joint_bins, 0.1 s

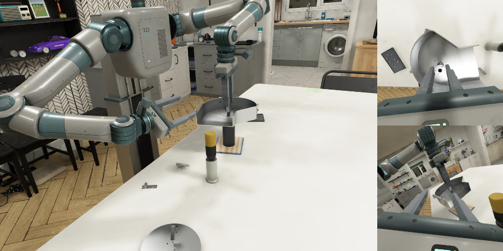R joints -8 68 -14 119 -26 48 116, 421 -230 244, 18 98 -4, 80 -16 -58, 76. L joints 100 10 -106 107 -83 78 102, 496 -27 207, -1 8 -100, 12 -99 -8, 34. Torso joints 735. Base. Camera 925 -927 563, -52 74 -42, 83 55 -8

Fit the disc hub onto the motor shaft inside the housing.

128 128 128 128 128 128 128 152 127 130 128 129 127 126 128 0 128 128 128 128
